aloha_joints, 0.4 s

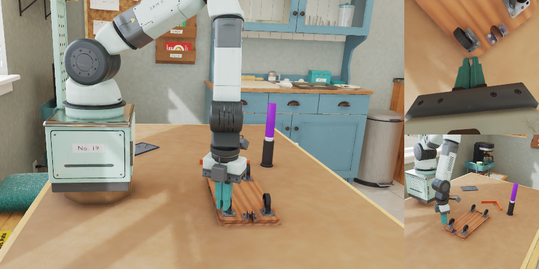R joints 13 51 -23 124 74 22 21, 326 -221 58, 4 6 -100, 85 -53 0, 6. Camera 144 -1026 453, 14 95 -26, 99 -14 4
[0.224, 0.891, -0.403, 2.172, 1.297, 0.388, 0.366, 0.06]

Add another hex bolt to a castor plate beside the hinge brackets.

[0.247, 0.922, -0.355, 2.165, 1.361, 0.351, 0.313, 0.00]
